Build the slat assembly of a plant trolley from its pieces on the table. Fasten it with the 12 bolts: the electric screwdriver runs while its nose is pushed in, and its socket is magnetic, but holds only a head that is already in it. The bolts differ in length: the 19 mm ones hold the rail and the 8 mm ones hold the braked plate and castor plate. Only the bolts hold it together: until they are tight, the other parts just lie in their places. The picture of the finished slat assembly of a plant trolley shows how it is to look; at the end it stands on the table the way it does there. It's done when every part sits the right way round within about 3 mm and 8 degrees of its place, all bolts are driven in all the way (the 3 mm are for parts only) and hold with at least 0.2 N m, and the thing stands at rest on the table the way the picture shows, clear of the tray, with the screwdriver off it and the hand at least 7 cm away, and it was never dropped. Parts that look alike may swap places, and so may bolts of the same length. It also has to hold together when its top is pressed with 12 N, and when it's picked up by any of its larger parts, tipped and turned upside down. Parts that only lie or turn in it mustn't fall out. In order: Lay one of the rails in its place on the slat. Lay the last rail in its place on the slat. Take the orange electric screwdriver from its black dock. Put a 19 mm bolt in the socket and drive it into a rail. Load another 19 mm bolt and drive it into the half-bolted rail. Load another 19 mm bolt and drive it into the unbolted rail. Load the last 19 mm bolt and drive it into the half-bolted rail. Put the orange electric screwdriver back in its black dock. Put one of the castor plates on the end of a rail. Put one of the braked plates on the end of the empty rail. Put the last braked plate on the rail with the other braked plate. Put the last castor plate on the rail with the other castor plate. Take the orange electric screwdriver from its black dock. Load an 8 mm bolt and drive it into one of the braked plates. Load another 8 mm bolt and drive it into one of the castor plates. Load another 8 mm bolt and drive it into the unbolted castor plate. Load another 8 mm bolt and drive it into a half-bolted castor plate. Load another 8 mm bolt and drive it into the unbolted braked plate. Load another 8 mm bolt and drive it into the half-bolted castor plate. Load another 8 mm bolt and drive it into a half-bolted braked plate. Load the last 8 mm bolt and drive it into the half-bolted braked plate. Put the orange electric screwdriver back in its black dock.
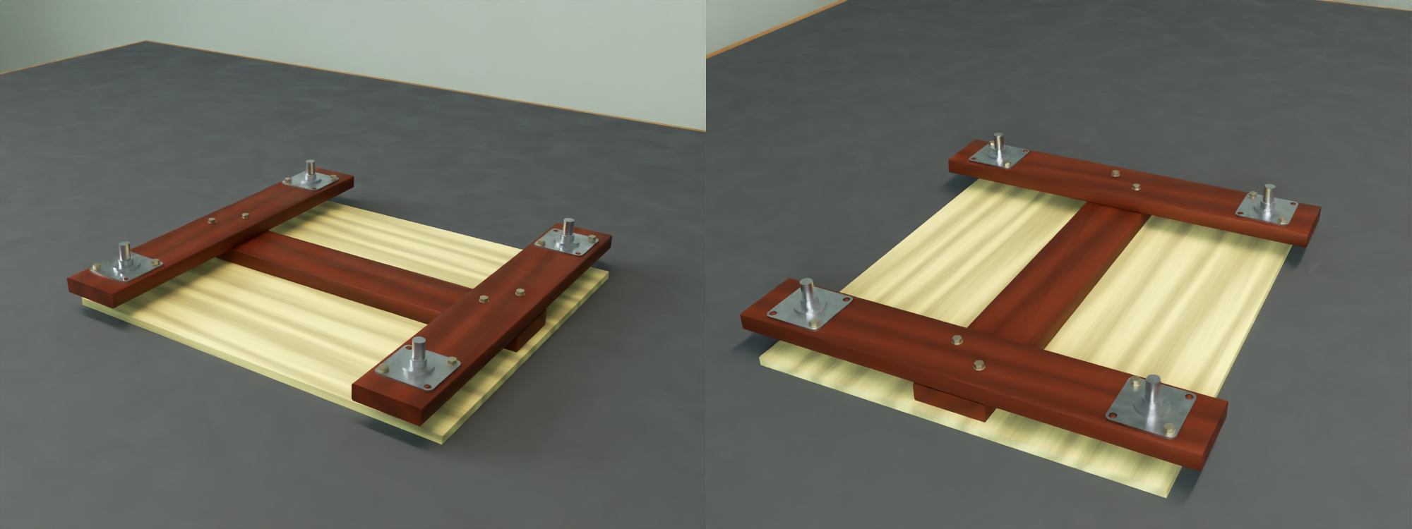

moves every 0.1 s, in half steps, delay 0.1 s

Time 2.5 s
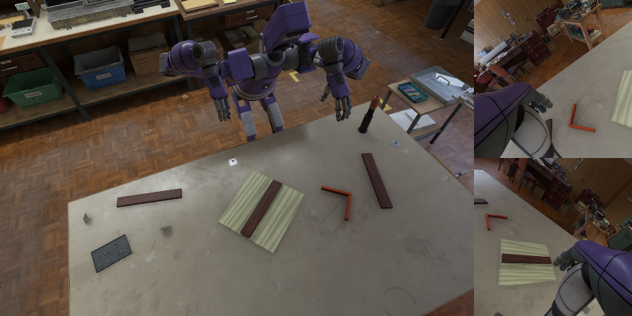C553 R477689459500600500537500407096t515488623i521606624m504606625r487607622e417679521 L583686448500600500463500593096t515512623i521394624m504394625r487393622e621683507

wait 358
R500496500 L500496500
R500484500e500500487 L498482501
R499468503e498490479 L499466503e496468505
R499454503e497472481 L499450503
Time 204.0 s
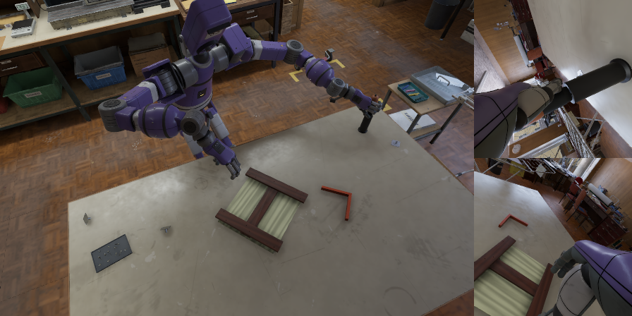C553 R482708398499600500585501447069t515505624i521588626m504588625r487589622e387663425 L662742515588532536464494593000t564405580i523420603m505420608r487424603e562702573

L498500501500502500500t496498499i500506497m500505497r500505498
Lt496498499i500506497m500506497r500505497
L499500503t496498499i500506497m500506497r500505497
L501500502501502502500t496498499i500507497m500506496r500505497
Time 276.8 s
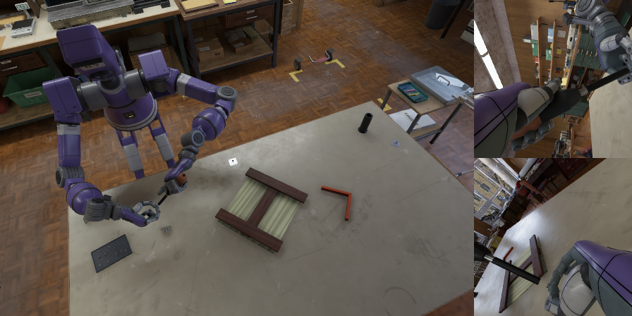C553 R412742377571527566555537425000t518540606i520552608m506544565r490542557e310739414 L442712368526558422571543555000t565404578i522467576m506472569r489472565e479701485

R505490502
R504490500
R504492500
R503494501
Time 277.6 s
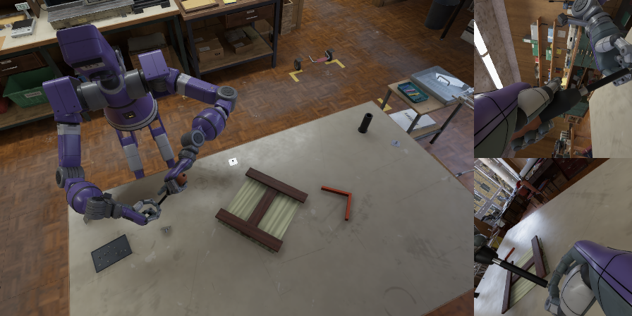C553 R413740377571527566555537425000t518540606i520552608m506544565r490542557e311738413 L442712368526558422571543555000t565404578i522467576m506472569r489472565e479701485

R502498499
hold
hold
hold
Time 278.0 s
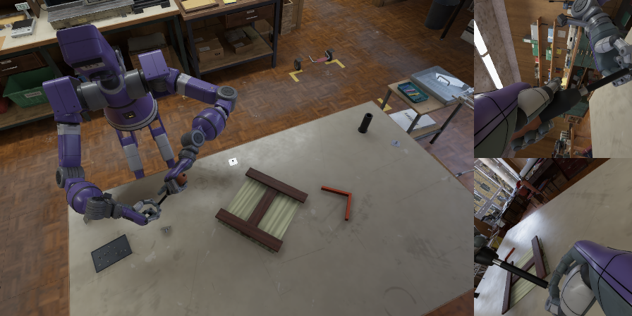C553 R413739377571527566555537425000t518540606i520552608m506544565r490542557e311737413 L442712368525558422571543555000t565404578i522467576m506472569r489472565e479701485

hold
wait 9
R499498503498502501500 L501500502503496501500
R499498503494508501500 L502500504507490501500
R499498503490514498500t501503499 L502500504512486501500
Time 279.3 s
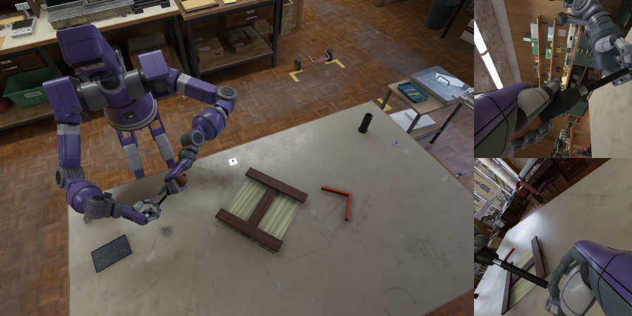C553 R413739377572528564554537424000t517540606i520552608m506544565r490542557e311738413 L442712368527559424570542557000t565404578i522468576m506472569r489472565e479702485

R500496504487516498500 L503500505512484501500
R500498504488516499500 L501500506512482501500
R501500502488516499500 L503502505513482500500i500501494
R501500502488516499500 L504500503513484500500e495490482
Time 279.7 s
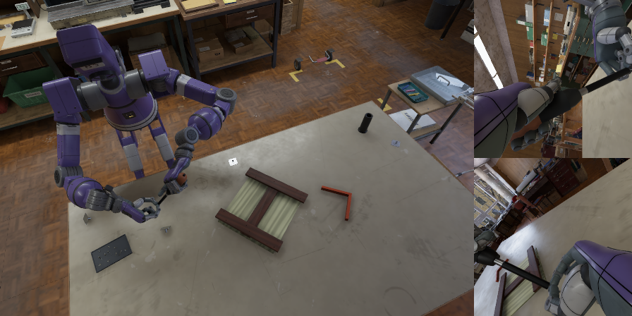C553 R414739377579532553545530416000t518540606i520552608m506544565r490542557e307740415 L443713369535565433562537569000t565404578i522468576m506472569r489472565e478702482

R500498500487518500500 L502500504512484501500
R497498499486518499500 L501500506512482501500
R498500501487516498500 L502502508514482501500
R498498501488516499500 L503502505514484501500
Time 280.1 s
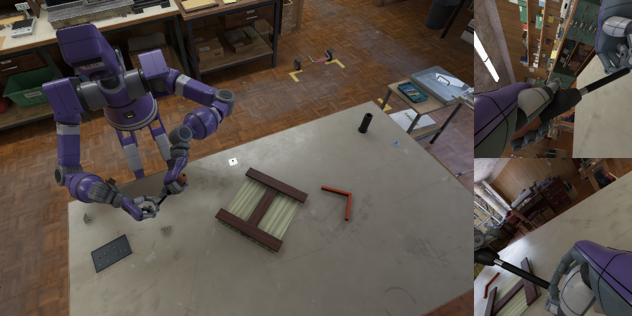C553 R414739377584536541535521409000t518540607i520552608m506544565r490542557e305742419 L444714371541570442555531578000t565404578i522468576m506472569r489473565e477701478

R497500504488516499500 L503500505514484501500
R498500505488516499500t501504498 L503500505513482500500
R498500505488516499500 L501500506513482500500
R500498504490512498500 L500500504509488500500
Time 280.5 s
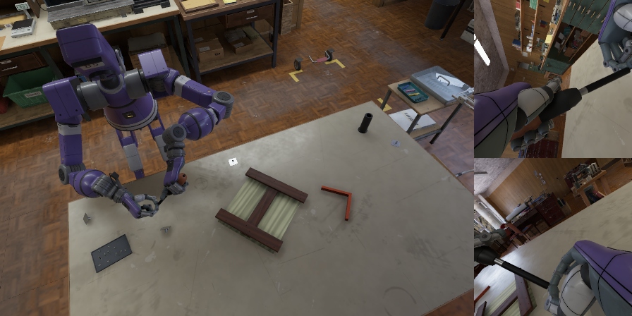C553 R413739377589539525522512403000t518540607i520552608m506544565r490542557e305746424 L445714372548576457543523588000t565404578i522468576m506472569r489473565e475699474

R501498502500500500500 L500498500500502500500
R504500500509488500500 L498498496491512500500m499498493
R503502496512484501500 L499498494487516500500
R502500495514482501500 L497498495486516499500
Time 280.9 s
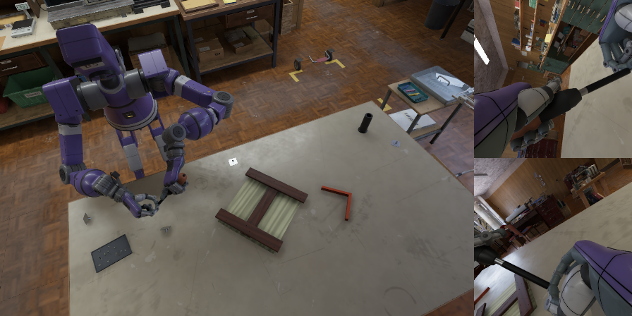C553 R414739377588538528524513404000t518540607i520552608m506544565r490542557e305747424 L445714372547576455545524586000t565404578i522468575m506472568r489473565e475699473

R502500495514482501500 L497496495486516499500m499498492
R500500496512484501500 L497496495488516499500
R498500496512484501500 L497496495488516499500
R497498499512484501500 L498496496487516500500r500497494
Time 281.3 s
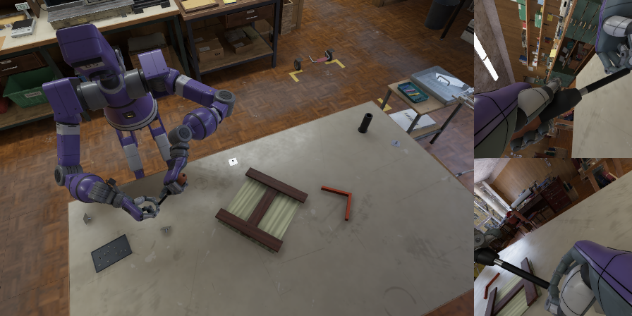C553 R414739377584535542536522409000t518540607i520552608m506544565r490542557e305742419 L444713370541570442555531577000t565404578i522468575m506473568r489473565e477701478

R496498502512484501500i500497498 L496496497487518500500e509498522
R497498504512484501500 L496496497488518499500
R499500503513482502500 L496498497488516499500
R501500502513482502500 L498498496488516499500
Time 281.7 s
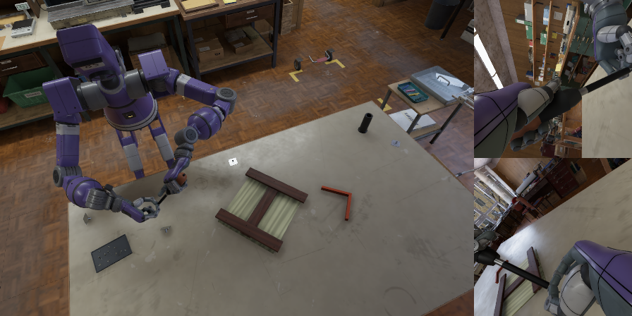C553 R413739378578531555546530417000t518540607i519552608m506544565r490542557e306739415 L443713369534564431564538567000t565404578i522468575m505473568r489473565e478701482

R503502501513484500500t501504497 L498496496488518499500
R504500498511486499500 L498496496488514499500
R503500496
R501500497501498502500
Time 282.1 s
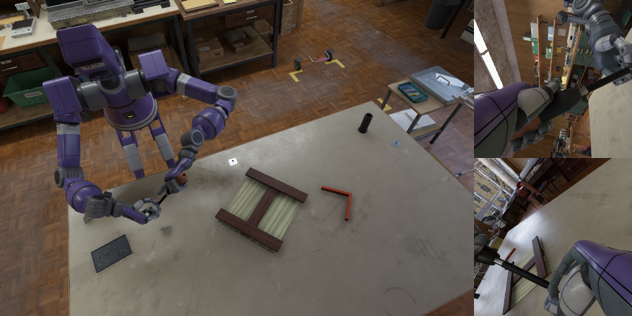C553 R414739378571526566555537426000t519540607i519552608m506544565r490542557e310737413 L442712368526558423571543556000t565404578i522468575m505473568r489473565e479701485

R499500498
hold
hold
R498502501
Rt500504498
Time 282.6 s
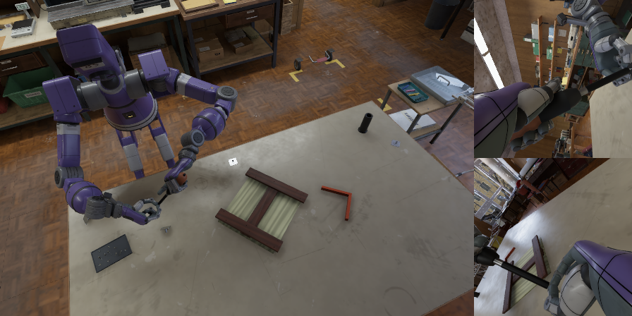C553 R414739377570527566555538426000t519540606i519552608m506544565r490542557e310737412 L442712368526558423571543556000t565404578i522468575m505473568r489473565e479702485

hold
R500500500 L500498500
hold
hold
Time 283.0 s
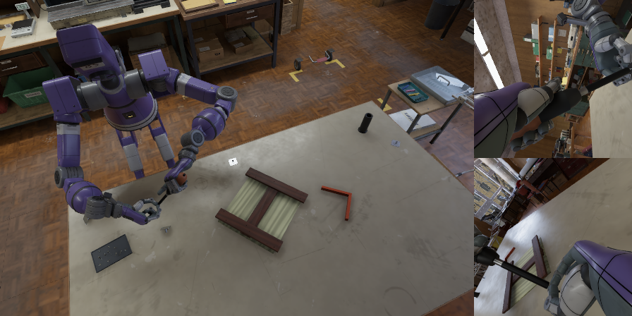C553 R413739378571527566555538426000t519540607i519552608m506544565r490542557e310737412 L442712368526558423571543556000t565404578i522468575m505473568r489473565e479702485

hold
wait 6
Rt500503498
R497502499
R496506497i500498499m500500501r500500501
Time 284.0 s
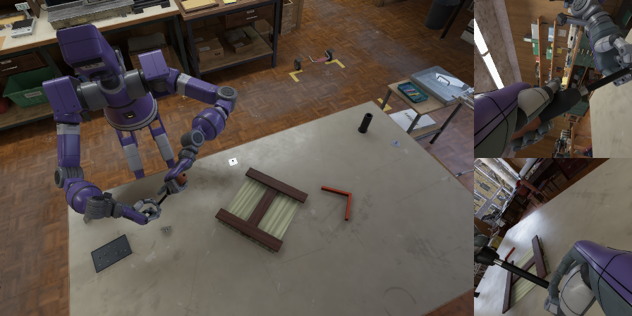C553 R413739378570527566555538426000t519540607i519552608m506544565r490542557e310737412 L442712368526558422571543556000t565404578i522468575m505473568r489473565e479702485

R495508498
R494506501
R494506501m500500501
R494508501r500499501
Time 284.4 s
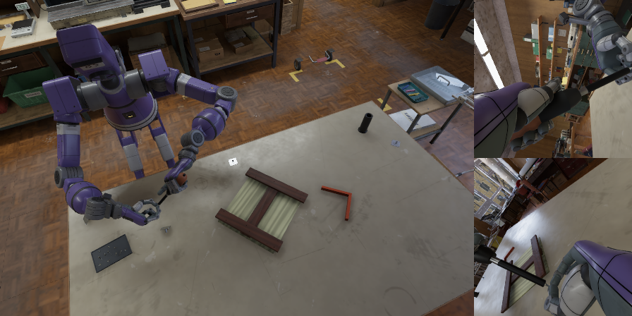C553 R413740377570527566555538426000t519540606i519552608m506544565r490542558e310737413 L442712368526558422571543556000t565404578i522468575m505473568r489473565e479702485

R495508498m500500501
hold
Rt499503498m500500501
hold
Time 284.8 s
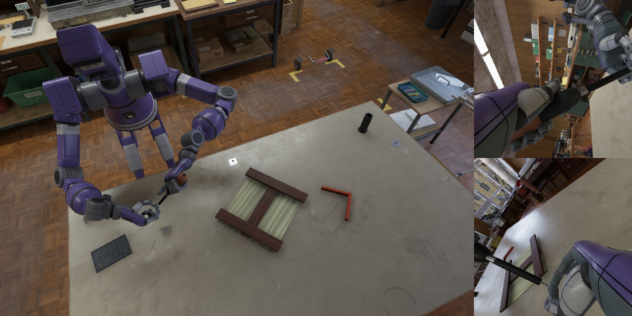C553 R412742377570527566555538426000t518540606i519552608m506544566r490541559e309738413 L442712368526557422571543556000t565404578i522468575m505473568r489473565e479702485

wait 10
Rt501502498
hold
hold
hold
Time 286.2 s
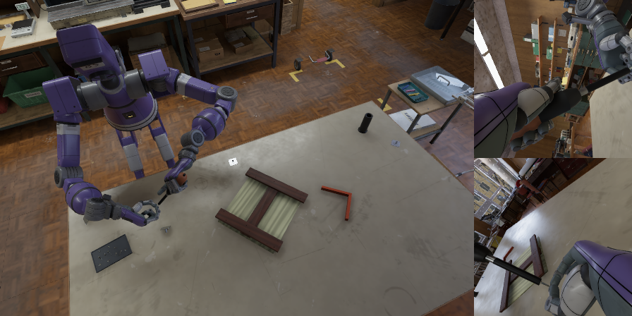C553 R412742377570527566555538426000t518540606i519552608m506544567r490541559e309738413 L442712368526558422571543556000t565404578i522468575m505473568r489473565e479702485

hold
hold
hold
hold
hold
hold
hold
hold
Lr500497494
hold
hold
hold
hold
hold
Rt500502499
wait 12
Rt500501500i500499500
Rt500499500i500501500
R498500501
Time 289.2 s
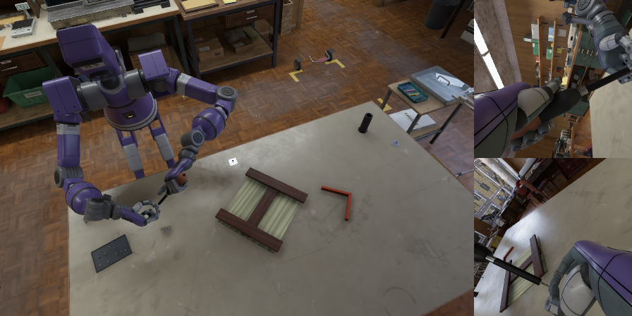C553 R412742377570527566555538426000t518540606i519553608m506544567r490541559e309738413 L442712368526558423571543556000t565404578i522468575m505473568r489473564e479702485

Rt500497500i500502500
Rt500494500i499507500m500500502r500500502
Ri499508500m500499503r500499504
Rm500499504r500499505
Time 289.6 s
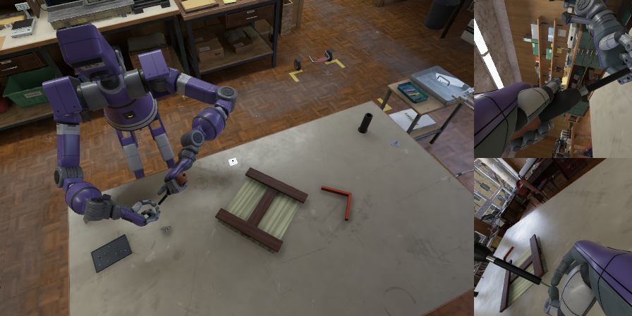C553 R411742377571527566555538426000t518537606i519555608m506544567r490541559e309738413 L442712368526558422571543556000t565404578i522468575m505473568r489473564e479702485

Rt500498501m500499504r500499504
Rr500500503
Rm500500502
R495498496m500501502 L504492503
R487494489 L510484502
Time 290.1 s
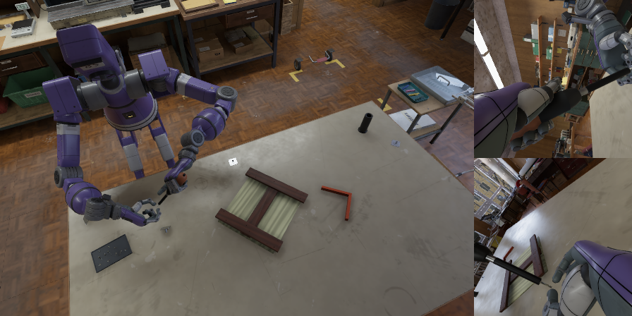C553 R411742377570527566555538426004t517533607i518562608m506543572r490540565e309738413 L442712368526558422571543556000t565404578i522468575m505473568r489473564e479702485

R475490479 L519478501502500499500
R466490470 L526478502
R460490471496498505500 L538484500503494494500
R455492479487496509500 L550494501505490488500
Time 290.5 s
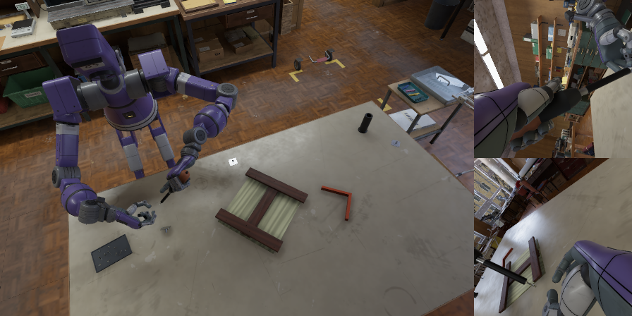C553 R407740373571527566555538426005t517533607i518562608m506544574r490541566e307736412 L446708368527558423571542556000t565404578i522468575m505473568r489473564e480698486

R457494482479494516500 L564506500509484482500
R459494487474490520500e472466481 L577516500510478477500
R463492490473490521500 L584520501510478472500
R462492488473490521500 L587520502510476472500
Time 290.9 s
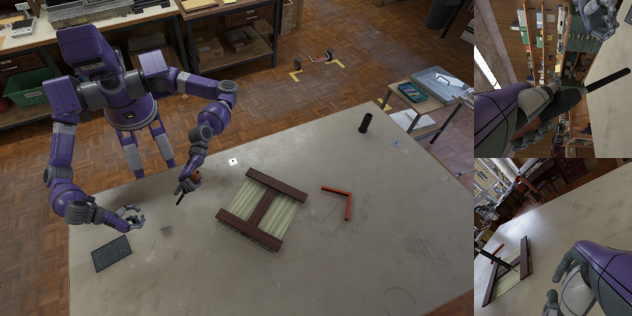C553 R397739369564543564555533423005t517533607i518562608m506544574r490541566e302731409 L460709368543557430569530566000t565404578i522468575m505473568r489473564e481695487

R462494488472490524500 L589518501510476472500
R462496488471492522500 L589516498510476472500
R460494489471490522500 L594518498510474472500e498496488
R460496489471490522500 L589518501510476472500i500501494
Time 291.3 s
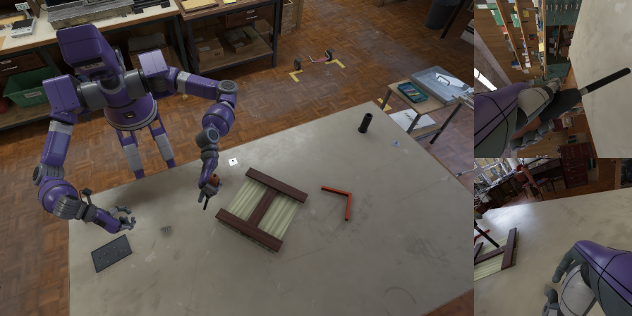C553 R389739366551565556555526421005t517533607i518562608m506544574r490541566e296725406 L481713369565550443561511579000t565404578i522468575m505473568r489473564e481696487

R460494489471490522500 L584520501509478475500
R461492491471490522500 L574522499508480477500
R460492489471490522500 L557530497507484483500r499497494
R459496490471492522500 L538540498504488486500
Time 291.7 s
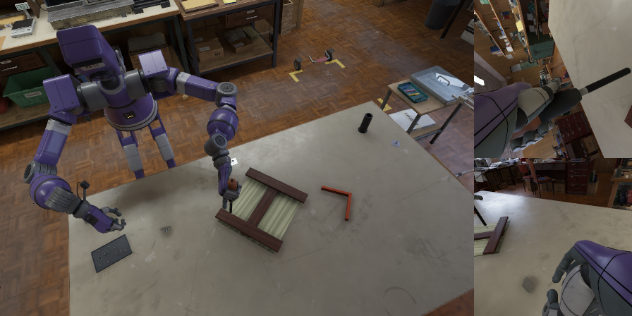C553 R379738363535583543557517420005t517533607i518562608m506544574r490541566e292720405 L499718369582539458547495588000t565404578i522469575m505473568r489473564e480696484

R459496490470490520500 L522546500503494492500
R457496491470490520500 L512544501503496496500
R460496492473490521500 L505534502502498499500
R462498493474492520500 L498522501
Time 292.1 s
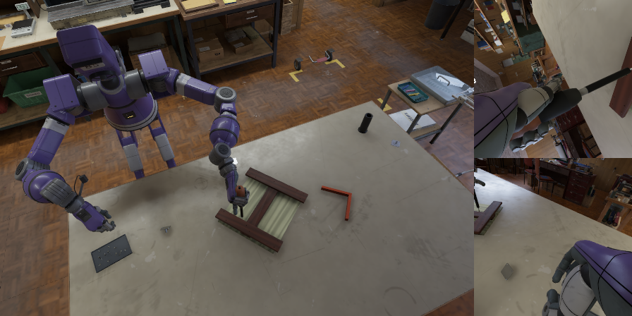C553 R370738360519595525561509421005t517533607i518562608m506544574r490541566e286716405 L506727369587534464541489590000t565404578i522469575m505473568r489473564e478701481

R464498492475492518500 L498512501
R467500493478492514500 L497504499
R470500495481494512500
R470500495485496510500
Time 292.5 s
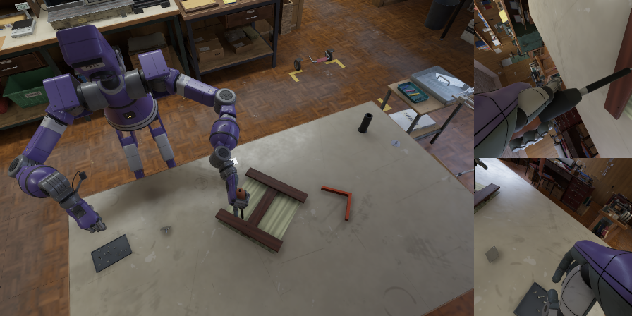C553 R362738358505600508565503424005t517533607i518562608m506544574r490541566e281713407 L506730369587533464541489590000t565404578i522469575m505473568r489473564e478702481

R477500494490498507500
R484500495496498505500
R490500498
hold
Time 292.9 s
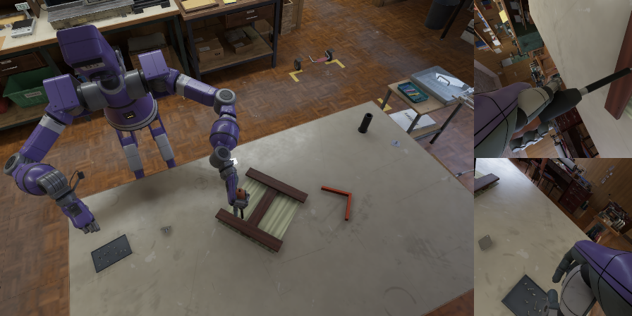C553 R356738357499600500566501425005t517533607i518562608m506544574r490541566e278712408 L506730369587533464541489590000t565404578i522469575m505473568r489473564e478702481

hold
hold
hold
hold
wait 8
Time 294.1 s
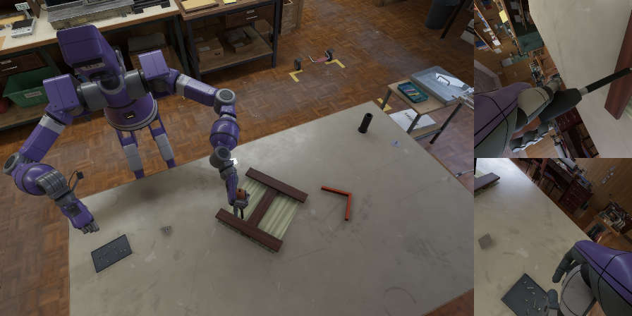C553 R356738357499600500566501425005t517533607i518562608m506544574r490541566e277712408 L506730369587533464541489590000t565404578i522469575m505473567r489473564e478702481

hold
hold
hold
hold
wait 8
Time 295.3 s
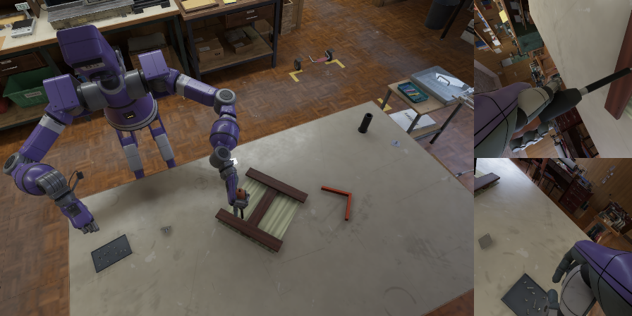C553 R356738357499600500566501425005t517533607i518562608m506544574r490541566e277712408 L506730369587533464541489590000t565404578i522469574m505473567r489473564e478702481

hold
hold
hold
hold
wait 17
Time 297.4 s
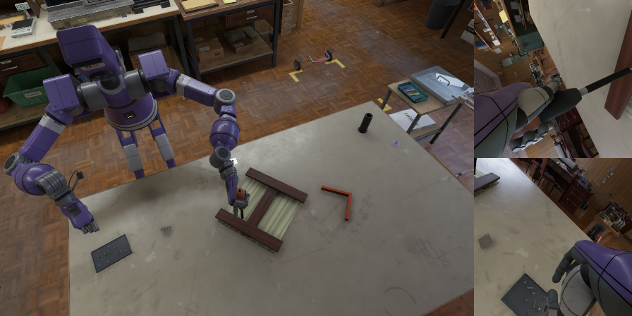C553 R356738357499600500566501425005t517533607i518562608m506544574r490541566e277712408 L506730369587533464541489590000t565404578i522469574m505473567r489473564e478702481

hold
hold
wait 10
L503498501
L508498498498500501500i500500495
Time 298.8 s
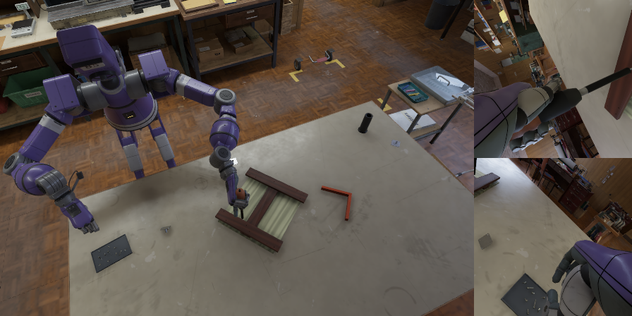C553 R356738357499600500566501425005t517533607i518562608m506544574r490541566e277712408 L506730369587533464541489590000t565404578i522469574m505473567r489473564e478702481

L514498497i500500496m500498494
L516500496498500501500
L518498495498500501500
L513498495498500501500r500498495
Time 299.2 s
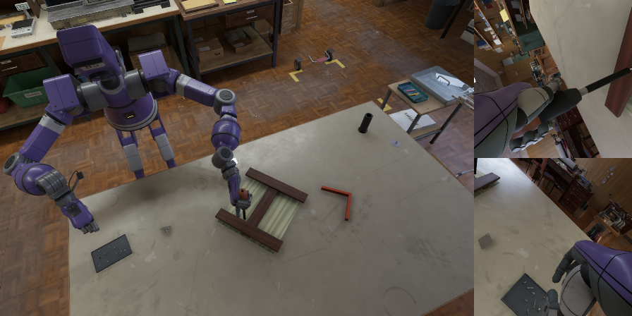C553 R356738357499600500566501425005t517533607i518562608m506544574r490541566e277712408 L508730368587533464541490591000t565404578i522469575m505473568r489473564e478702481

L510498497
hold
hold
hold
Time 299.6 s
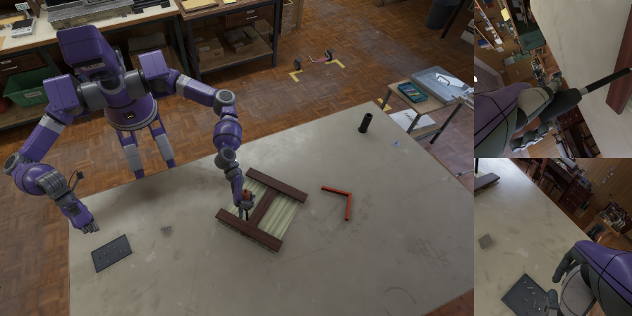C553 R356738357499600500566501425005t517533607i518562608m506544574r490541566e277712408 L511730367587533464541491591000t565404578i522469575m505473568r489473564e478703480

hold
hold
hold
hold
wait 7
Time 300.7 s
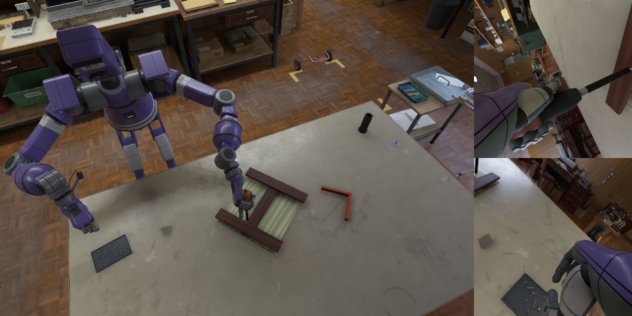C553 R356738357499600500566501425005t517533607i518562608m506544574r490541566e277712408 L511730367587533464541491591000t565404578i522469575m505473568r489473564e478703480

hold
hold
hold
hold
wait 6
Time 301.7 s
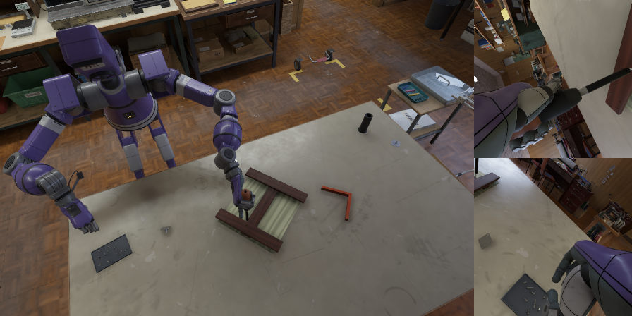C553 R356738357499600500566501425005t517533607i518562608m506544574r490541566e277712408 L511730367587533464541491591000t565404578i522469575m505473568r489473564e478703480

hold
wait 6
L499500498
L495502491
L493506486
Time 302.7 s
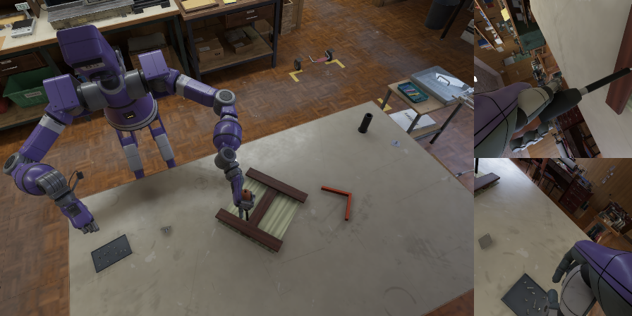C553 R356738357499600500566501425005t517533607i518562608m506544574r490541566e277712408 L511730367587533464541491591000t565404578i522469575m505473568r489473564e478703480

L493508488
L495506491
L498504496
hold
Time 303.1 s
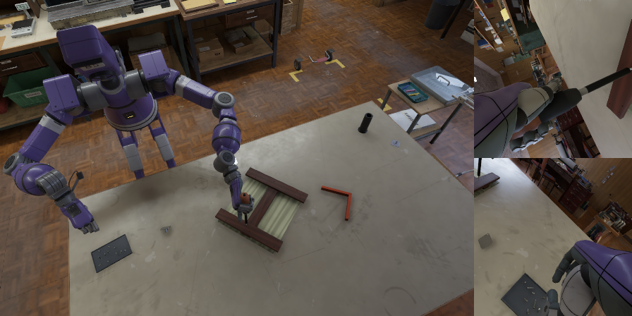C553 R356738357499600500566501425005t517533607i518562608m506544574r490541566e277712408 L510732365587533464541491591000t565404578i522469575m505473568r489473564e476704477

L498502501
hold
hold
hold
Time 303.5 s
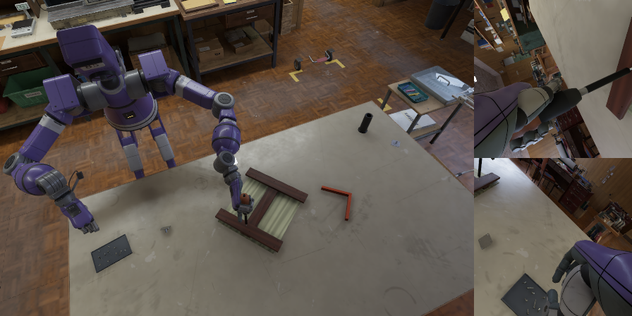C553 R356738357499600500566501425005t517533607i518562608m506544574r490541566e277712408 L509732365587533464541491591000t565404578i522469575m505473568r489473564e476704477

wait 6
L500502500
hold
L500502500
hold
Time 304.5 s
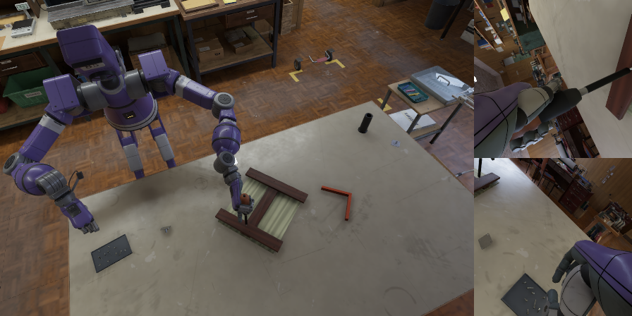C553 R356738357499600500566501425005t517533607i518562608m506544574r490541566e277712408 L510733365587533464541491591000t565404578i522469575m505473568r489473564e476704477

hold
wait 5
L498500501
L499502503
hold
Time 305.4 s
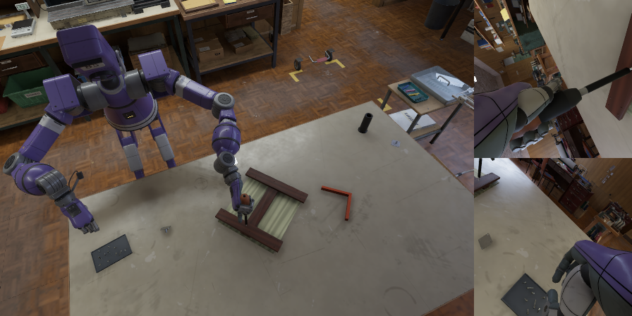C553 R356738357499600500566501425005t517533607i518562608m506544574r490541566e277712408 L509733365587533464541491591000t565404578i522469575m505473568r489473564e476704477

hold
hold
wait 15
L499502498
L499506498
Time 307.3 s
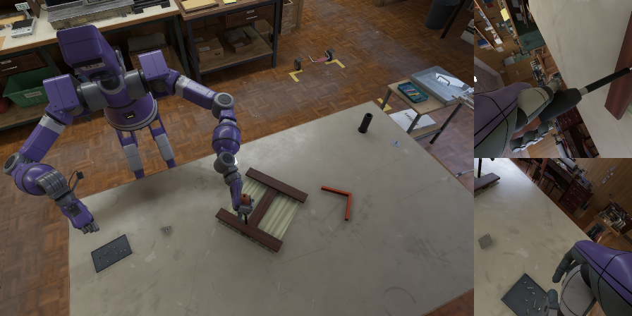C553 R356738357499600500566501425005t517533607i518562608m506544574r490541566e277712408 L510733365587533464541491591000t565404578i522469575m505473568r489473564e476705478

L498508501
L498508501
L500508500
L500508500e499496498
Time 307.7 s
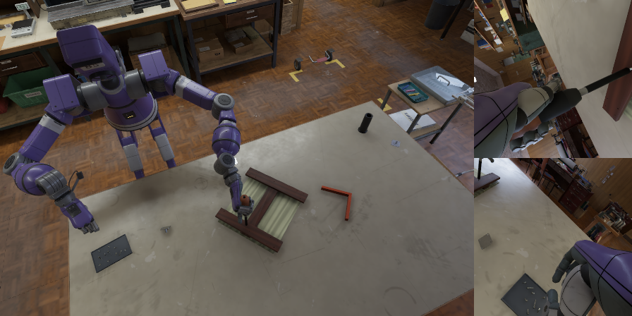C553 R356738357499600500566501425005t517533607i518562608m506544574r490541566e277712408 L509735365587533464541491591000t565404578i522469575m505473568r489473564e476706477

L501510502
L501512502
L500514500
hold
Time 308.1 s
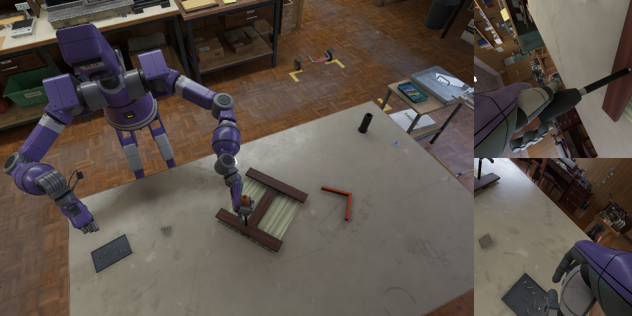C553 R356738357499600500566501425005t517533607i518562608m506544574r490541566e277712409 L510736365587533463541491591000t565404578i522469575m505473568r489473564e476705477

hold
hold
hold
L498510501
